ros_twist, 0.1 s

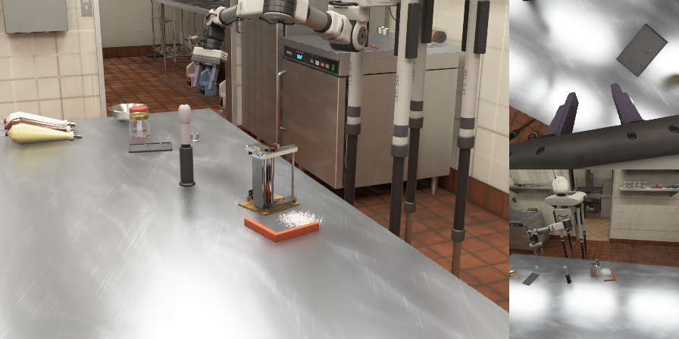R 692 -160 223, 30 17 -94, 64 -77 6, 49. Base. Camera 1357 2042 648, -34 -89 -30, -93 36 -1

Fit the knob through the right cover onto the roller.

twist: {linear: {x: 0.004, y: -0.207, z: -0.066}, angular: {x: 0.13, y: -0.04, z: -0.40}}
gripper: {position: 0.049}
cmd_vel: {linear: {x: 0.000, y: 0.000}, angular: {z: 0.00}}
